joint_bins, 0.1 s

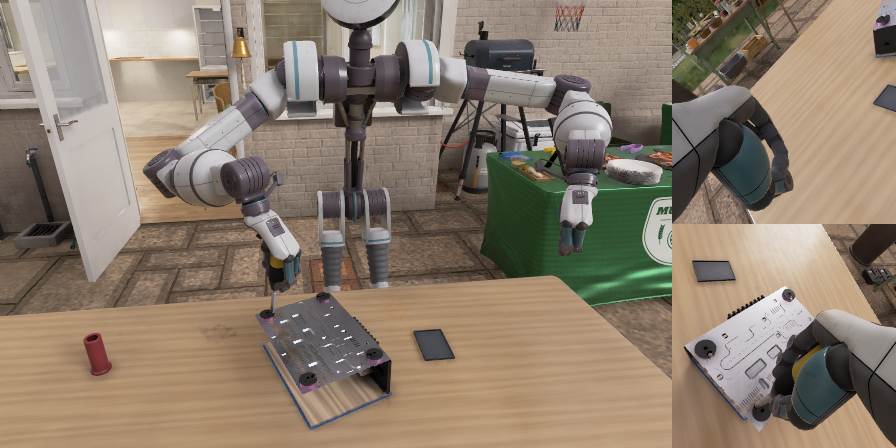R joints 42 55 -34 113 65 -83 0, 574 -289 233, -22 -16 -96, 74 62 -27, 24, tips 21 34 153, 34 76 154, 9 80 153. L joints 60 81 -64 111 75 -44 8, 597 423 253, 0 0 -100, -91 42 0, 0, tips 24 -51 133, 28 -65 135, 9 -54 87. Torso joints 560. Base. Camera 1485 -258 782, -90 11 -42, 13 99 -1

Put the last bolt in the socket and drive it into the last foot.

119 134 133 133 129 140 127 18 128 128 128 128 128 128 128 128 128 128 128 128 128 128 128 128 0 128 128 128 128 128 128 128 128 128 128 128 128 128
